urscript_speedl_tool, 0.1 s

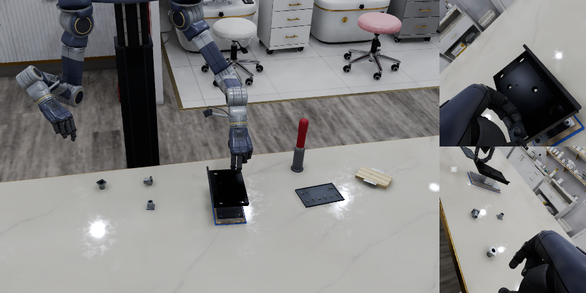R -511 987 1475, 14 98 -11, 77 -18 -61, 18, tips 15 24 125, 15 70 125, 6 44 74, -10 40 66, -21 39 59. L 74 1043 1389, 0 100 1, -12 -1 99, 21, tips 15 -28 124, 24 -64 125, 6 -64 125, -10 -41 58, -21 -40 52. Base. Camera 1149, 1 57 82, 100 -2 0

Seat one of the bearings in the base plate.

speedl(in_tool([0.000, 0.000, 0.000, 0.00, 0.00, 0.00]), a=5) # right
rq_move(208) # right
set_thumb([0.000, 0.000, 0.000]) # right
set_index([0.000, 0.000, 0.000]) # right
set_middle([0.000, 0.000, 0.000]) # right
set_ring([0.000, 0.000, 0.000]) # right
set_little([0.000, 0.000, 0.000]) # right
speedl(in_tool([0.000, 0.000, 0.000, 0.00, 0.00, 0.00]), a=5) # left
rq_move(237) # left
set_thumb([0.009, -0.014, -0.003]) # left
set_index([0.000, 0.000, 0.000]) # left
set_middle([0.000, 0.000, 0.000]) # left
set_ring([0.000, 0.000, 0.000]) # left
set_little([-0.004, -0.010, -0.010]) # left
set_base([0.000, 0.000, 0.00])
